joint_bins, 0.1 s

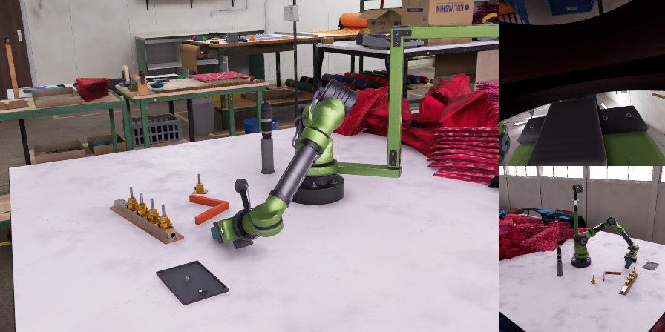R joints -29 66 -36 88 -44 89 -72, 362 -135 20, -50 -75 -42, 83 -56 0, 8. Camera 1451 399 540, -89 -36 -29, -37 93 -4

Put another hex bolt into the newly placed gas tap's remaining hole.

124 125 122 130 129 129 122 1
